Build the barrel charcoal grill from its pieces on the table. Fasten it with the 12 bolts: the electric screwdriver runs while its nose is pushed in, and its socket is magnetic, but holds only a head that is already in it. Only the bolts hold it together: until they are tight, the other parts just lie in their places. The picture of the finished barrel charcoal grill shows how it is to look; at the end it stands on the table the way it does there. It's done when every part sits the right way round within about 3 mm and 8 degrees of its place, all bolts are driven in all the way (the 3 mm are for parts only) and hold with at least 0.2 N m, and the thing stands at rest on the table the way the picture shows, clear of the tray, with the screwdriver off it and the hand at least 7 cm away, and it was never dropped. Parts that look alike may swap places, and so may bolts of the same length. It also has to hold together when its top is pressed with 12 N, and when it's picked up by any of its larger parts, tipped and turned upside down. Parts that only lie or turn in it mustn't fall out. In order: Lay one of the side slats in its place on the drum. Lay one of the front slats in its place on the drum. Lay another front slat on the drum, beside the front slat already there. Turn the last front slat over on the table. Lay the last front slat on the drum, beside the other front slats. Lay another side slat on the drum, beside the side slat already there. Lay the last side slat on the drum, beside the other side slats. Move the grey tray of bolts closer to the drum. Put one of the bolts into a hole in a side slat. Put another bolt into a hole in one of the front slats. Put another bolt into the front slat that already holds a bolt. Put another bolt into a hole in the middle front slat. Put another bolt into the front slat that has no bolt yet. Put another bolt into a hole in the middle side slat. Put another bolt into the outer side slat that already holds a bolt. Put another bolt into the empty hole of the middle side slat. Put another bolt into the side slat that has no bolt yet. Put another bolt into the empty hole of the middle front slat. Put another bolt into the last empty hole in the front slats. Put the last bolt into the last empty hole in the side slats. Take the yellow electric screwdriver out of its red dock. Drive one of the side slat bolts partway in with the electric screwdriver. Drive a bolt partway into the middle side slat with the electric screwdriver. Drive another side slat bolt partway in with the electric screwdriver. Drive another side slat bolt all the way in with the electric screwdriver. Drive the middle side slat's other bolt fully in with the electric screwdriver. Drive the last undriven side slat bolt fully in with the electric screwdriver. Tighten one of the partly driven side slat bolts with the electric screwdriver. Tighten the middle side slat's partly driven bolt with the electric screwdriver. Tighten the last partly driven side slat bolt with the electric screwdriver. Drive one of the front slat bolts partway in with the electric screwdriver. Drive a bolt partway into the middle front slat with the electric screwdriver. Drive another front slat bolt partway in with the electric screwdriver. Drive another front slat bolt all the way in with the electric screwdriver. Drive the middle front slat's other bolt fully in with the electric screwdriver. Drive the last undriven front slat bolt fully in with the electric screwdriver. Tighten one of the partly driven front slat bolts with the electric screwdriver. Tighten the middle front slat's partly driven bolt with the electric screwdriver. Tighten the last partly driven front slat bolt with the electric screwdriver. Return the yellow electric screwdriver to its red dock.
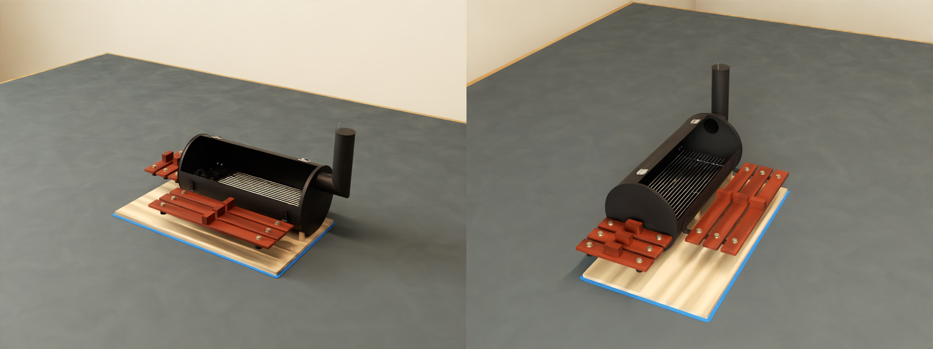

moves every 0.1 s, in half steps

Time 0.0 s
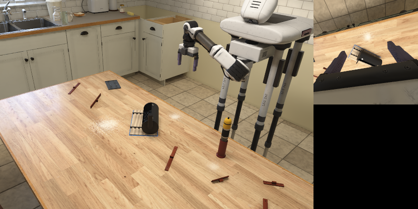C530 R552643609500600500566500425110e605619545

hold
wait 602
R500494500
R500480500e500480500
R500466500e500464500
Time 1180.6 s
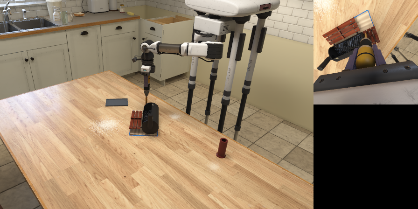C530 R495670602500600500522500598036e579603569

R510488529
R510500527
R506506517
R503504508
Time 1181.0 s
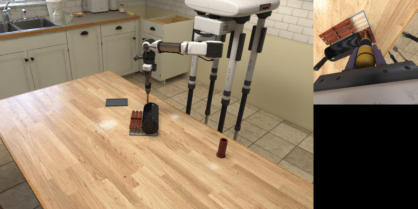C530 R497669607500600500522500598036e578602569

hold
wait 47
R498500500
R494502499
R492504499
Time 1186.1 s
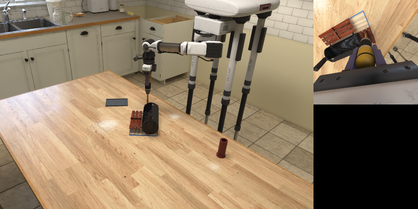C530 R496670607500600500522500598036e578602569

R490504499
R494504499
R498502498
R500500500
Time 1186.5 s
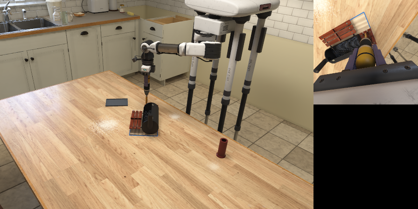C530 R495671607500600500522500598036e576603569

R500500500
R500502502
R500502502
R500504500
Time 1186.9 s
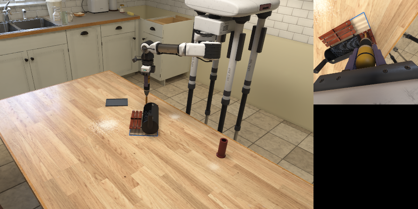C530 R495672607500600500522500598036e576603569

R500504500
R500504500
hold
R500506500
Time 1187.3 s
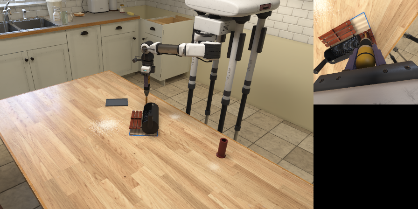C530 R495673607500600500522500598036e576603569

R498504498
R500504498
hold
hold
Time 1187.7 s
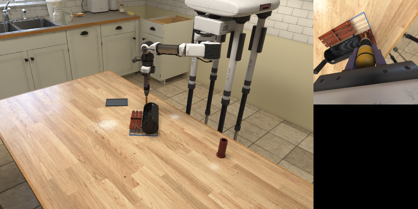C530 R495673607500600500522500598036e576603569

R502504500
hold
R502506502
R500506502
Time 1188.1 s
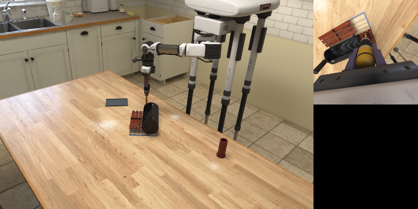C530 R495673607499600500522500598036e576603569

R498504502
hold
R498504500
hold
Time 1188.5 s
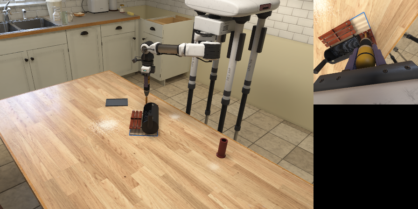C530 R495673607500600500522500598036e576603569

R500504500
R502506500
hold
hold
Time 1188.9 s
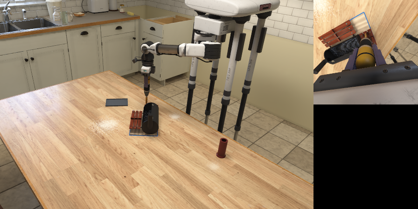C530 R495673607500600500522500598036e576603569

hold
R500506498
hold
R500506500
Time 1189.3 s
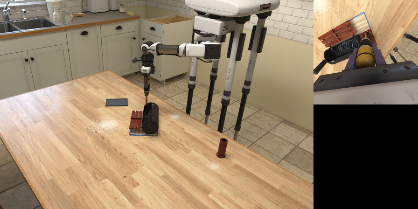C530 R495673607500600500522500598036e576604569

R500506500
hold
R500506500
hold
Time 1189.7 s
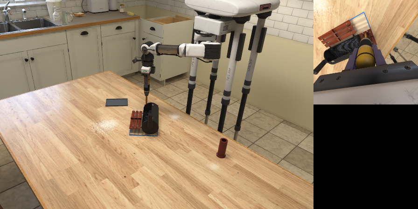C530 R495673607500600500522500598036e576604569

R500506500
hold
R500506500
hold
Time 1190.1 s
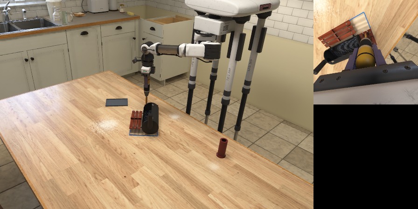C530 R495673607500600500522500598036e576604569

R500508500
hold
hold
hold
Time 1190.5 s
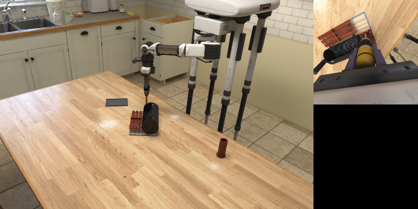C530 R495674607500600500521500598036e576604569

hold
hold
hold
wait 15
R500498500
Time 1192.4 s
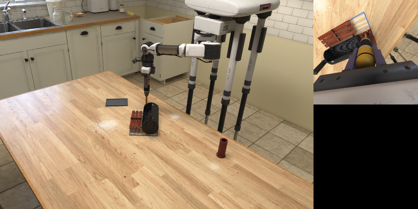C530 R495674607500600500522500598036e576604569

R500484500
R500480500
R500478500
R503480510
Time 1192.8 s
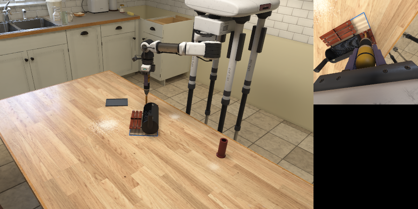C530 R495670607500600500522500598036e576602569

R509482523e498496502
R510490529
R510502525
R506508515
